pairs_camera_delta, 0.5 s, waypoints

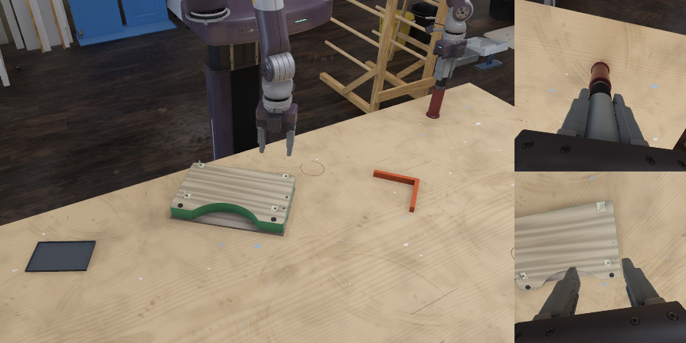R 48 -60 1206, 0 79 62, 98 12 -16, 60. L 630 -329 1601, 1 79 62, 89 -29 36, 32. Base. Camera 899, -1 -78 -62

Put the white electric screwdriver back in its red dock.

R: position x=+0 y=+0 z=+0 | L: position x=-1 y=+1 z=+2 rotation rx=+0.0 ry=-0.1 rz=+0.1 grip=+28 | base forward=+0 left=+0 turn_left=+0.0
